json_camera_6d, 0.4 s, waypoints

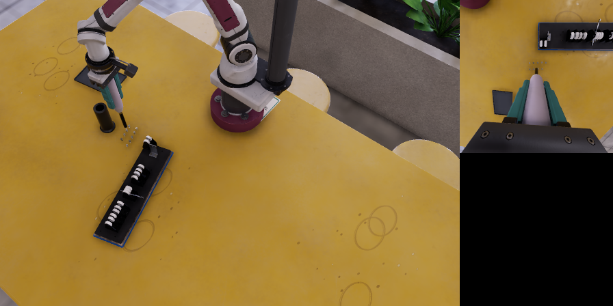R -313 -146 1183, -1 51 86, -44 77 -46, 29. Camera 1875, 0 -52 -85
{"arm": {"position": [-0.313, -0.146, 1.183], "rotation": [0.898, 0.385, -0.214, -0.441, 0.772, -0.458], "gripper": 0.029}}

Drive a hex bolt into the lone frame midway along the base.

{"arm": {"position": [-0.301, -0.076, 1.115], "rotation": [0.885, 0.409, -0.223, -0.466, 0.757, -0.458], "gripper": 0.000}}
